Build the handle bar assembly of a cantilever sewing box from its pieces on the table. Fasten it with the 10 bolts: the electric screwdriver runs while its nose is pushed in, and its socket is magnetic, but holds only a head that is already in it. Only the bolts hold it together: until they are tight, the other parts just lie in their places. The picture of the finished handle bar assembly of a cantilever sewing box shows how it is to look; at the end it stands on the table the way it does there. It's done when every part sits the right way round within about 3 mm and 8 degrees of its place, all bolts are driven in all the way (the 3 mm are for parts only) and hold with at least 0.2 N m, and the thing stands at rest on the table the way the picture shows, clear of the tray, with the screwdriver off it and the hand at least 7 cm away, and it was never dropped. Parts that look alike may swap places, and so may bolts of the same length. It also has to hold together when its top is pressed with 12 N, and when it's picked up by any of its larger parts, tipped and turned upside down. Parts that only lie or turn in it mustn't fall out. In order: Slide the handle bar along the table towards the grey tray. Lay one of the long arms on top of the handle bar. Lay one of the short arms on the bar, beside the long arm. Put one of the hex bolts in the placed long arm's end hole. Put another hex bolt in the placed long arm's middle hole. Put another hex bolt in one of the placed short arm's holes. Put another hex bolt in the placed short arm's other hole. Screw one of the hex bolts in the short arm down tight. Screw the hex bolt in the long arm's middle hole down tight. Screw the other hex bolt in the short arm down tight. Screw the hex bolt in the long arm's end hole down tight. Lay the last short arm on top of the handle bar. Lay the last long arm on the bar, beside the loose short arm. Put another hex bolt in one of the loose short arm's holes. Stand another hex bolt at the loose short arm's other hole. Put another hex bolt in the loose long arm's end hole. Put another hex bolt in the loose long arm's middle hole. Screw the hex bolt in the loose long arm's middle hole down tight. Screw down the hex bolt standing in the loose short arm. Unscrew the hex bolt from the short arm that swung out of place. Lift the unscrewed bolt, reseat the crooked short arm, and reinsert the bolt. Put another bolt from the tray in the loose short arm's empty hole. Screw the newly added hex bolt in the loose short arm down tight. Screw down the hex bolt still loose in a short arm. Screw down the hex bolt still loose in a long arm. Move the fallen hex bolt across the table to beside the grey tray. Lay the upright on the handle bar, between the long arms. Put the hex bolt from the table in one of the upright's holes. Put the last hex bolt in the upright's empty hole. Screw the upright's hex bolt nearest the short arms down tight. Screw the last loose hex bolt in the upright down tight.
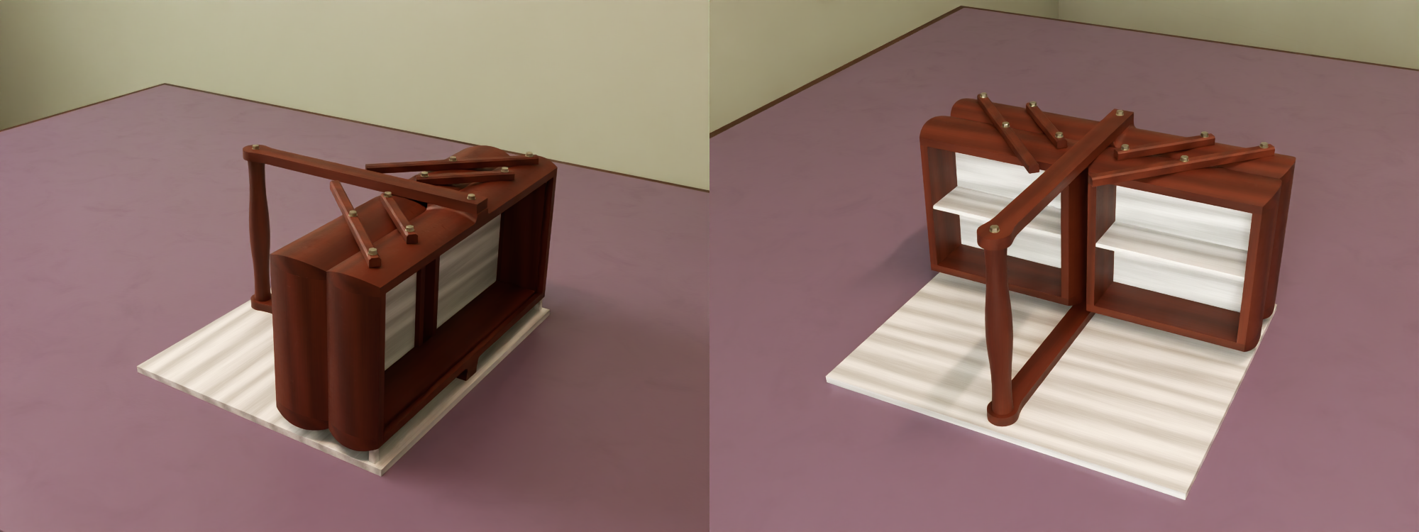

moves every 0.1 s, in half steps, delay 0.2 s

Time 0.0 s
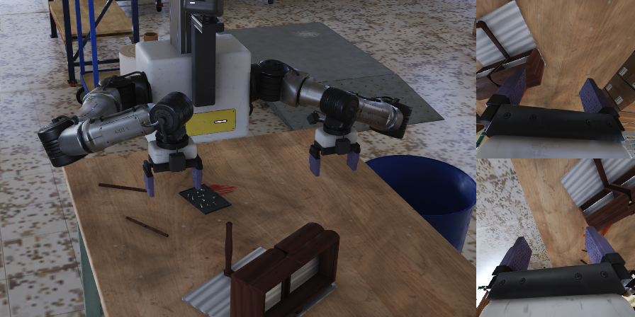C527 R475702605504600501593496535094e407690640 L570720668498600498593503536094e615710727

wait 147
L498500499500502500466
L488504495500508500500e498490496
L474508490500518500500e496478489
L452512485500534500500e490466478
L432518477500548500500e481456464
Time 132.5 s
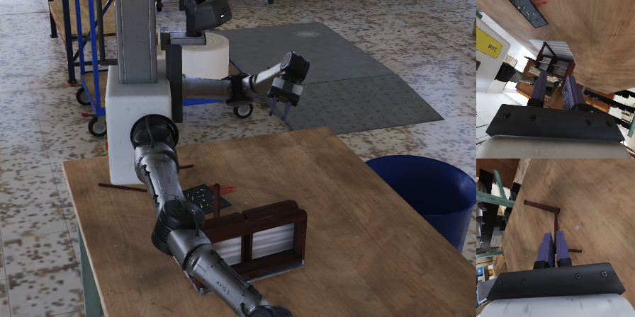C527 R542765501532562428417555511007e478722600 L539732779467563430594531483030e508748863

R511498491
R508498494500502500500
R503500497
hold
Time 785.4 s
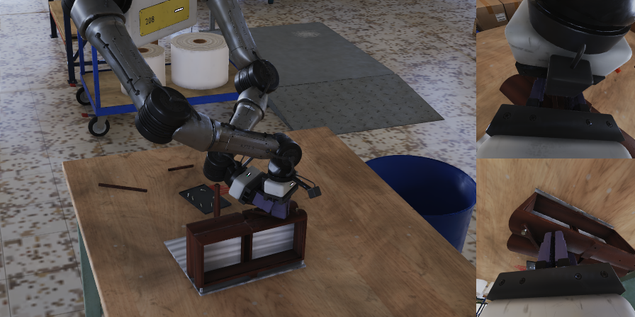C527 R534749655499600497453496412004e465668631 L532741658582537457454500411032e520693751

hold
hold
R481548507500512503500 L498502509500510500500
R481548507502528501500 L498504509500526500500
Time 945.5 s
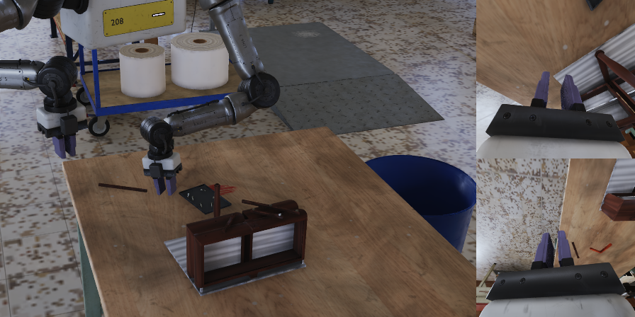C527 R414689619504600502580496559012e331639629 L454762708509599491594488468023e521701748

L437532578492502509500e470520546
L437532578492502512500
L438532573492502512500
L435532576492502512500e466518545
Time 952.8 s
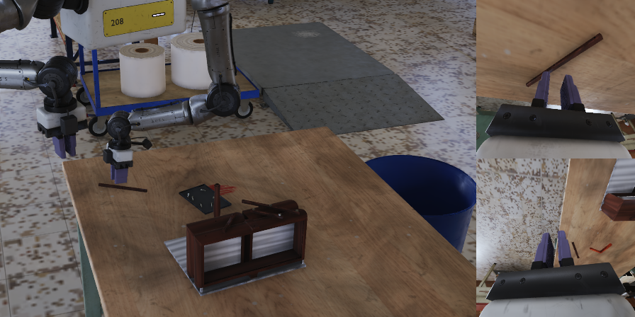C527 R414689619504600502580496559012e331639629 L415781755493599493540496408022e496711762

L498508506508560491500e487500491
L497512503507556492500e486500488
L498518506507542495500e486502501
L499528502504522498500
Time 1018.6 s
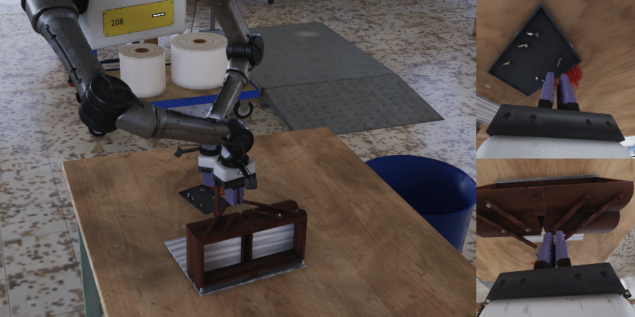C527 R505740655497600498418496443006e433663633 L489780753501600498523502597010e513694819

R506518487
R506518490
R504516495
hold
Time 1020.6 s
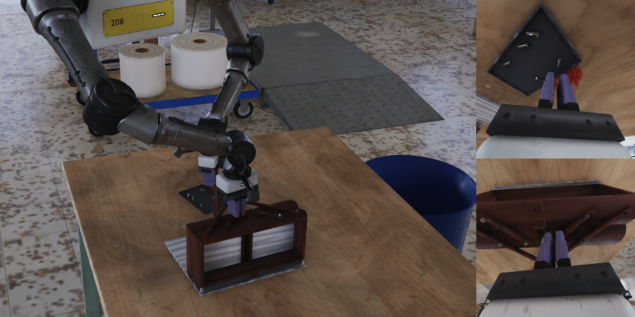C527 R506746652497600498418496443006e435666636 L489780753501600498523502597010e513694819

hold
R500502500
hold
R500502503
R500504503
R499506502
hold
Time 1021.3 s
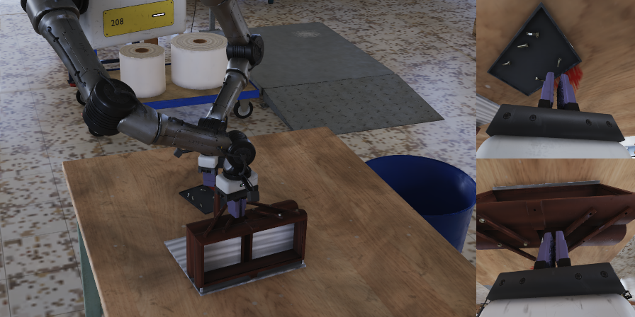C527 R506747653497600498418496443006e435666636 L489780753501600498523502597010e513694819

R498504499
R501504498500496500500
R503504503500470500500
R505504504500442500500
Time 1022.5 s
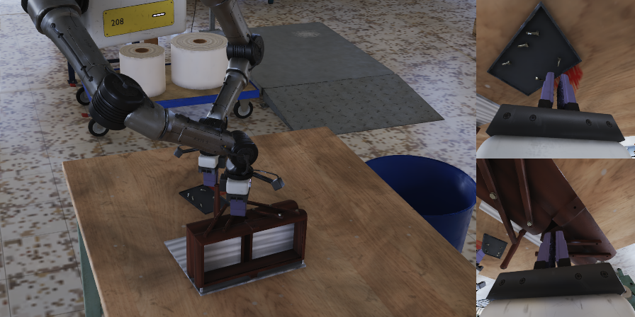C527 R508748654499600496503497400006e439662637 L489780753501600498523502597010e513694819

R500504494500540500500
R499504489500588500500
R496504489499610502500e489512501
R494504489497616500500
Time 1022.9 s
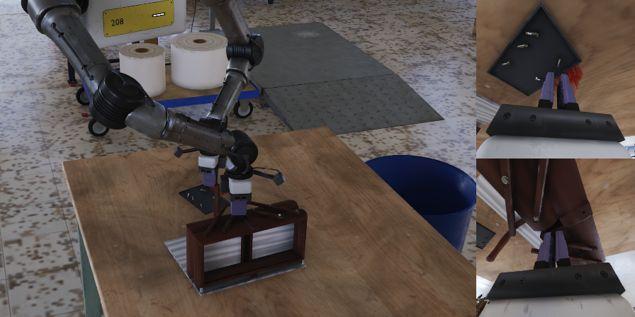C527 R508748653499600497485497401006e438663637 L489780753501600498523502597010e513694819

R489504491500618500500
R487504491500616500500
R487504494499616502500e482516500
R486504495499618502500
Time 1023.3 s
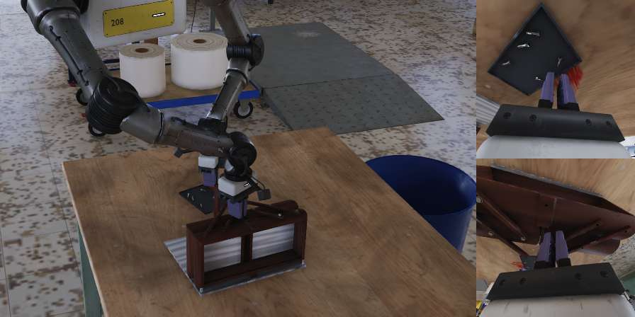C527 R506748653497600499415497447006e434667637 L489780753501600498523502597010e513694819

R487504499500616500500
R489504501500616500500
R489504504500618500500
R491504508500618500500e484524510
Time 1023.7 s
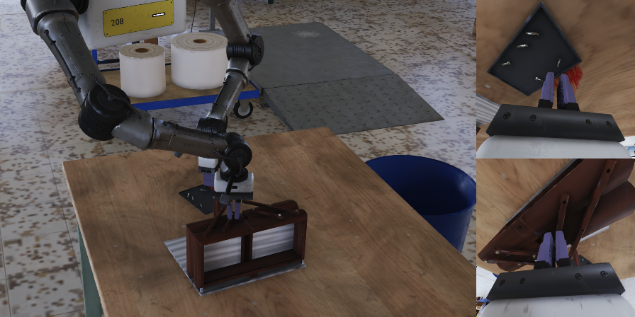C527 R504748654497600502402497519006e430671637 L489780753501600498523502597010e513693819

R492504509500616500500
R494504510500616500500
R496504510500618500500
R499504510500618500500
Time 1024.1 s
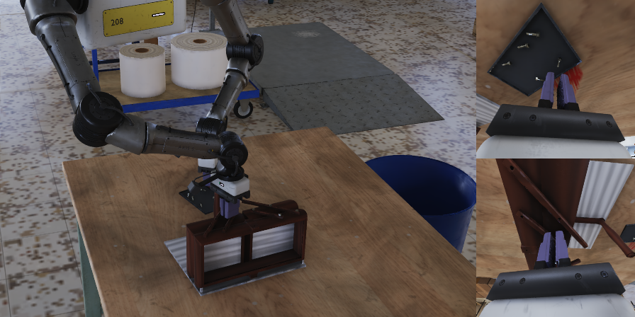C527 R503748656500600504461496592006e426677640 L489780753501600498523502597010e513693819

R503504508500618500500e495530527
R506504508500618500500
R508504507500616500500
R510506506500618500500
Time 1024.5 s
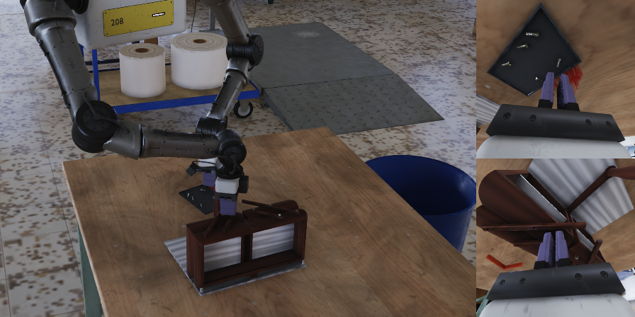C527 R505748658503600504546496589006e424684645 L489780753501600498523502597010e513693819

R513504503498618499500e504526535
R513504501498618499500
R513504498498616499500
R512504495498612499500
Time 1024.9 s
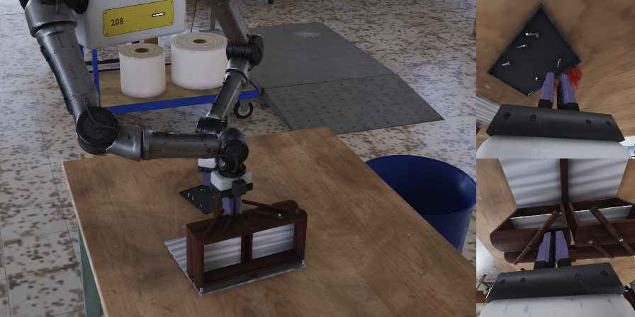C527 R507748658504600501597496522006e424690653 L489780753501600498523502597010e513694819

R508504494498574499500
hold
R501504496500506500500
hold
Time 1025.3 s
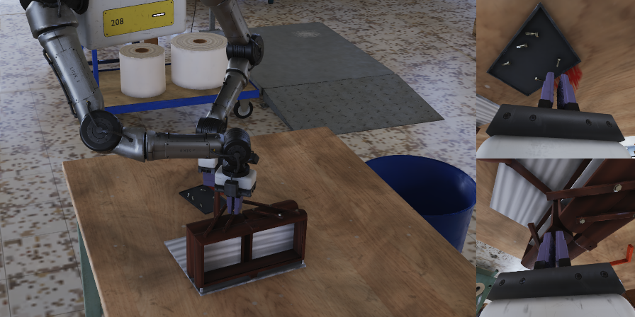C527 R508748657504600498595496469006e426693659 L489780753501600498523502597010e513694819

hold
hold
R498502496
R498500496
R500498497
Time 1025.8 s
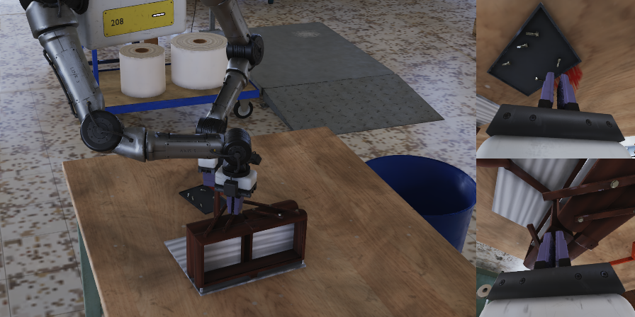C527 R508748657504600499595496468006e426693659 L489780753501600498523502597010e513694819

R500496497
R501496498
hold
R501494498
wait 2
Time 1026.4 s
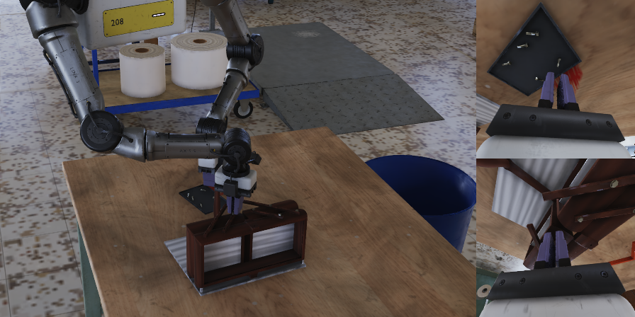C527 R508747656504600498595496468006e426693659 L489780753501600498523502597010e513693819

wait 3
R500502500
R499502502
R497504500
R498504499
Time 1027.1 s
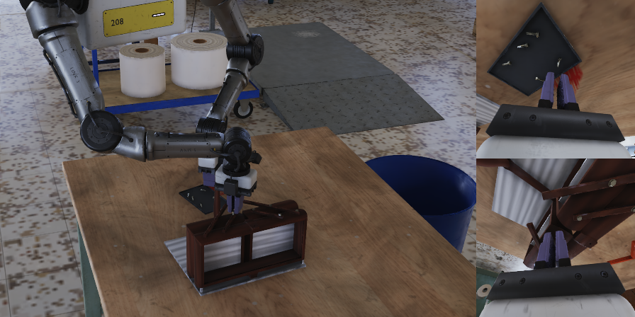C527 R508747657504600498595496468006e426693659 L489780753501600498523502597010e513694819

R498504499500474500500e498492485
R496502502500426500500
R489502501500394500500
R486502501500384500500
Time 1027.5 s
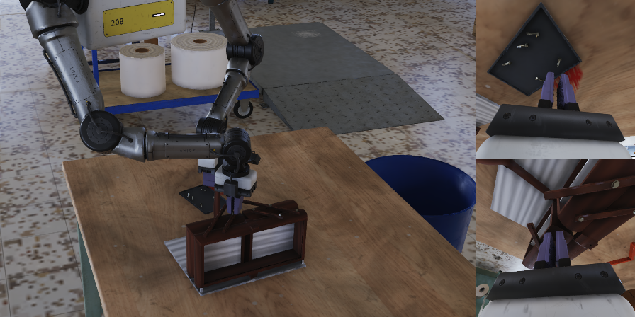C527 R508747657504600499598496483006e425692656 L489780753501600498523502597010e513694819

R486502498500384500500e495472458
R487502494500384500500
R488504489502382501500
R493502486502382501500
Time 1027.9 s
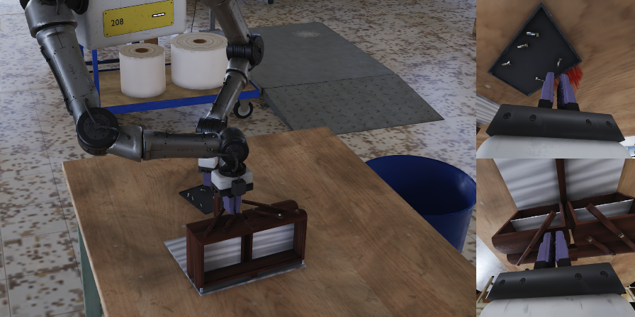C527 R506748658504600502569496572006e424686648 L489780753501600498523502597010e513693819

R498502485500384500500
R502500486498384499500e514464472
R505500488497384500500
R508500491497384500500
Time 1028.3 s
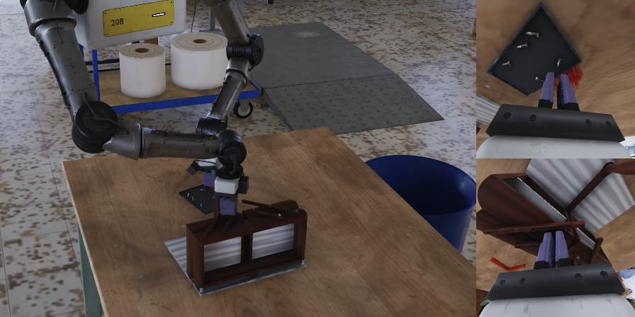C527 R504748657501600505499495600006e425679641 L489780753501600498523502597010e513693819

R508500494500384500500
R510500495500382500500
R508500497500382500500
R510500498500382500500e522470490
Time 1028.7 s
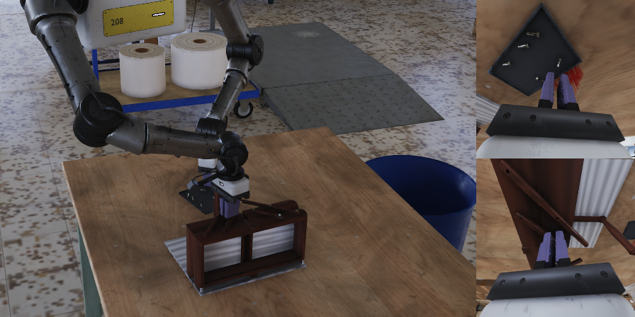C527 R503748654497600503416496554006e429673638 L489780753501600498523502597010e513693819

R510502501500382500500
R511502502500382500500
R510500506500384500500
R511500509500384500500
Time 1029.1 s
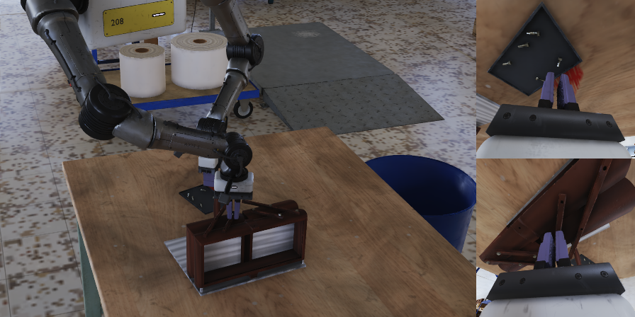C527 R505748653496600500402496480006e433667637 L489780753501600497523502597010e513693819

R508500509500382500500e521480500
R506502511500382500500
R502502513500382500500
R499502513502384501500e516482500
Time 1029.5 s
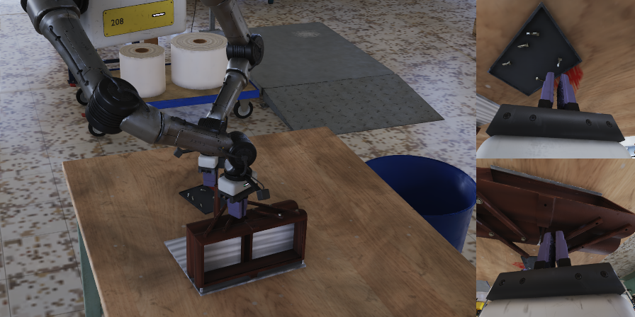C527 R507748653498600496464496407006e438663637 L489780753501600498523502597010e513694819

R499502510502410501500
R499502504500456500500e508488499
hold
hold
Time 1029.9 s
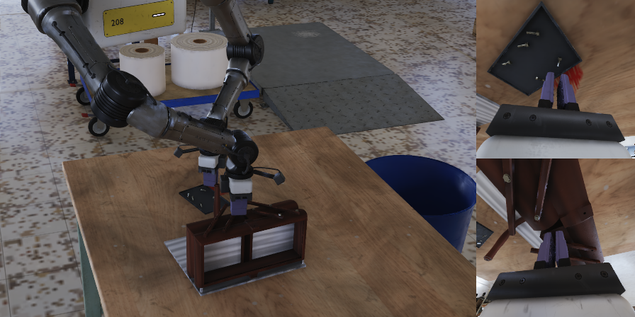C527 R509748654500600496524496403006e440660637 L489780753501600498523502597010e513693819

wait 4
R499504502
hold
R497506500
R500506497500530500500e502500501
R501506493500576500500
R498506490500606500500
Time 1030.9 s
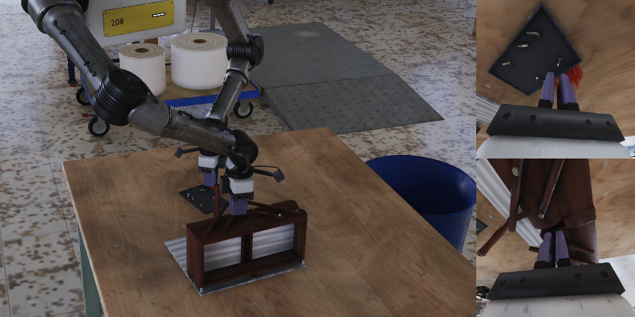C527 R509748654500600496524496403006e441660637 L489780753501600498523502597010e513694819

R495506490501616498500
R491506492501618498500e483514495
R488506492500616500500
R487506494499616502500
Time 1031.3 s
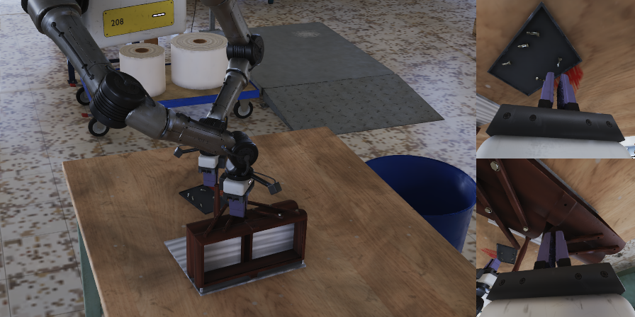C527 R507748653498600497450497413006e438662636 L489780753501600498523502597010e513694819

R487506494499616502500
R487506497500618500500
R487506499500618500500e480520501
R489506504500616500500
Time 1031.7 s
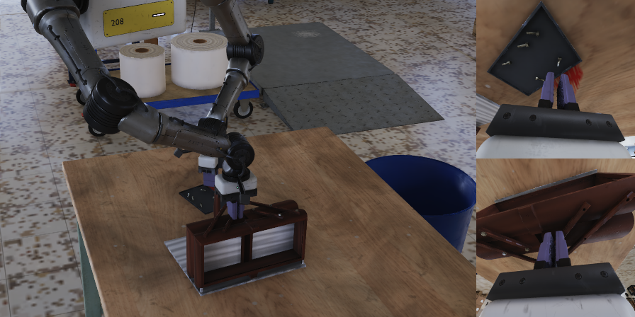C527 R504748653496600501400497492006e433666636 L489780753501600498523502597010e513694819

R489506506500616500500 L500500500
R489506509500616500500
R489506512502616501500e484526510
R492506512502616501500
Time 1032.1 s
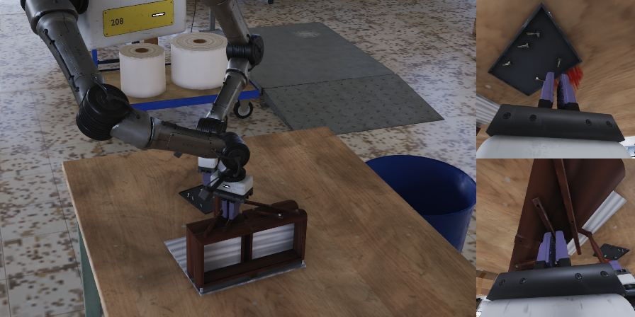C527 R503748655498600503428497570006e429671636 L489780753501600498523502597010e512693819

R494506513502616501500
R497506513500616500500
R499506513500616500500
R504506511502618501500e496530526
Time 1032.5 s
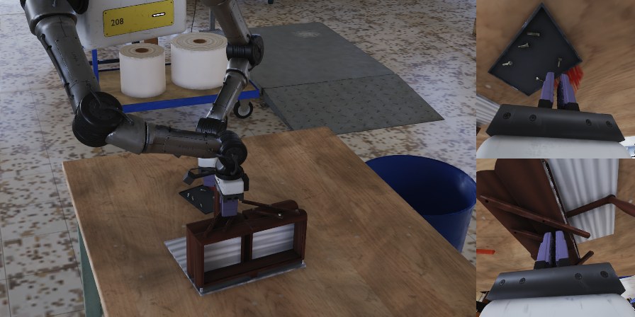C527 R504748657502600503506496600006e426677640 L489780753501600498523502597010e513693819

R506506511503618500500
R508506509501616498500
R509506505500616500500
R510506504502616501500e504526535
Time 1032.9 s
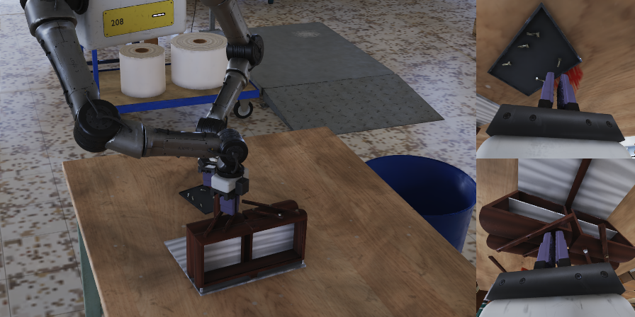C527 R506748658504600502572496569006e425684646 L489780753501600498523502597010e513694819

R510506501501616498500
R510506498501618498500
R510506495500618500500e505522537
R508506494500616500500
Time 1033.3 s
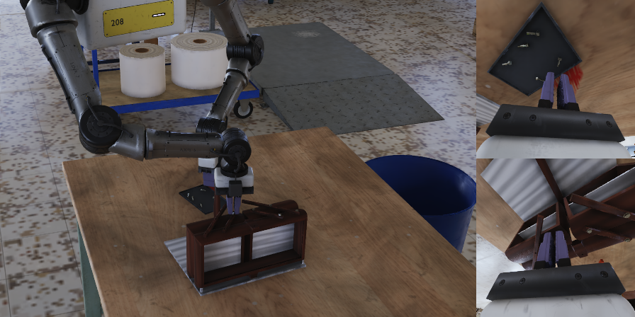C527 R508748657504600499599496491006e426689653 L489780753501600498523502597010e513694819

R506506490500616500500
R505506488500618500500e505518537
R503506487500618500500e506524553
R501506490500588500500e505526558
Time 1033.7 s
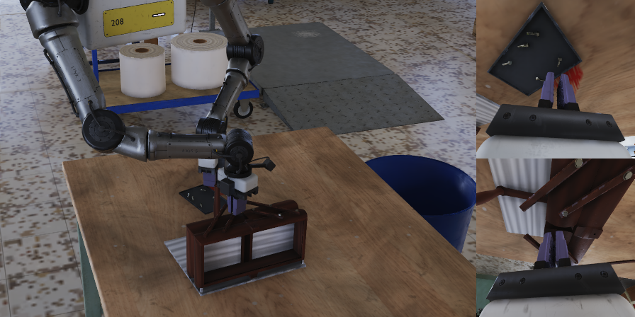C527 R509748655502600497558496419006e428693661 L489780753501600498523502597010e513694819

R497506495498542499500
hold
hold
hold
